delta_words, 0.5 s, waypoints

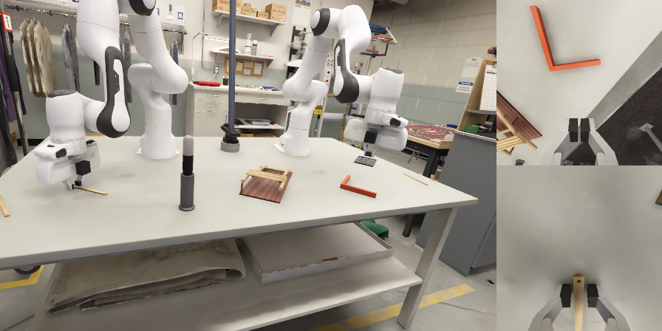R -512 393 778, 0 100 1, 24 -1 97, 19. L 456 235 913, 0 100 1, 77 0 -63, 3. Camera 406, 3 33 94, 100 -10 0

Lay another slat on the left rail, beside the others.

R left 2 down 2 open 10 L right 1 down 1 cw 1 open 4
